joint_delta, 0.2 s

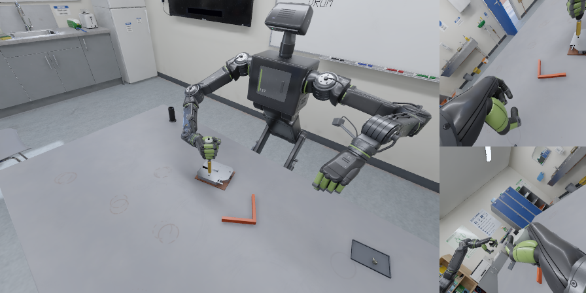R joints 59 31 -81 75 13 43 140, 505 36 216, -44 89 14, 90 42 16, 0, tips 37 64 103, 20 35 73, 6 33 72, -9 30 68, -20 29 64. L joints 53 83 -42 104 89 -65 -1, 462 408 227, 0 -1 -100, -94 34 0, 11, tips 17 -29 106, 17 -65 108, 6 -43 74, -10 -40 66, -21 -39 59. Torso joints 383. Base. Camera 993 422 714, -60 -50 -63, -65 76 2

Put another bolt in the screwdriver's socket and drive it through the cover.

R501502499502499499500500t498510494i502507478m500508482r500513483l499510484 L500500500500500501500501t500501501i500500500m500499500r500500500l500500500 B500500500
